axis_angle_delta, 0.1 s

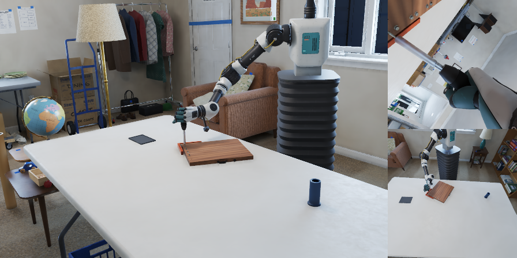R 342 -712 173, 3 -100 -1, 100 3 3, 0, tips 35 64 103, 20 38 68, 6 37 68, -10 34 62, -23 34 57. Base. Camera 2206 -254 692, -94 -17 -29, -17 98 -4

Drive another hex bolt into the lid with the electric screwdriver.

position: 0.0 0.0 0.0; rotation: 0.99 -0.12 0.12 0.4; thumb: -0.1 0.1 -0.1; index: 0.2 0.8 -1.1; middle: -0.1 0.8 -1.1; ring: -0.1 0.9 -1.0; little: 0.0 0.9 -0.5
base: 0.0 0.0 0.0
